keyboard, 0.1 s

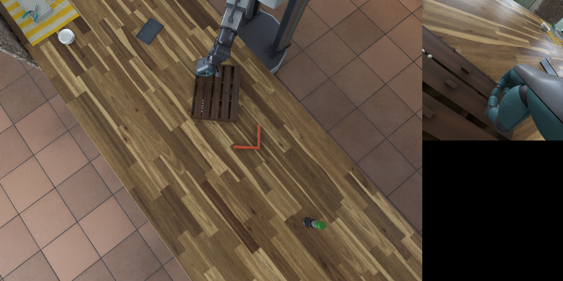R -49 1380 646, 17 98 -4, -98 18 9, 0, tips 18 43 103, 20 54 103, 7 33 76, -8 30 69, -17 31 62. Base. Camera 1434, -2 98 21, 100 2 0

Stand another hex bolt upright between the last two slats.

> f1 s2 ring 0 0 -1
